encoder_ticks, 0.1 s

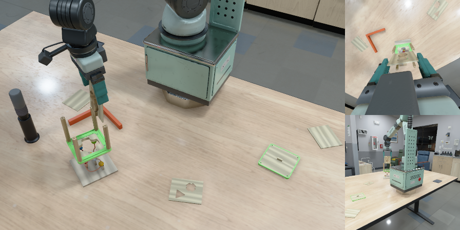R joints 38 27 39 111 -18 53 -141, 417 -69 288, -7 4 -100, 47 88 1, 77. Camera 950 440 893, -63 -34 -70, -48 88 1
2475,2353,2496,3310,1845,2651,443,77

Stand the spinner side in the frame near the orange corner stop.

2468,2318,2490,3363,1826,2584,472,67
